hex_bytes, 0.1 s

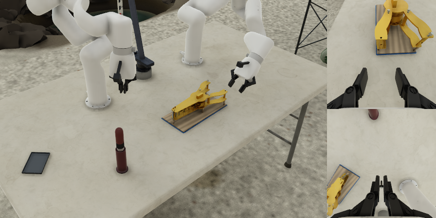R -152 778 1178, -2 99 -12, -99 -1 14, 8. L 383 947 1455, -55 68 -48, -65 0 76, 60. Camera 1020, 1 60 80, 100 -2 0

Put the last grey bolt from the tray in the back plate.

7657047BD80B78A81DFEB800800800800800800520
